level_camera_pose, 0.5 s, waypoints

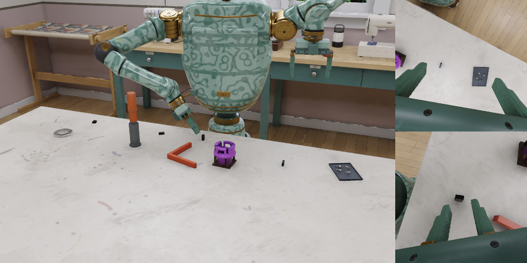R -13 663 1532, 56 80 -22, -2 -25 -97, 34. L 388 399 1409, 0 100 0, 99 0 -17, 110. Base. Camera 705, -1 40 92, 100 1 0
R497666633556580478498475403034 L597600602500600500599500483110 B500500500

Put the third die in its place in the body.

R499664631535593487544471415038
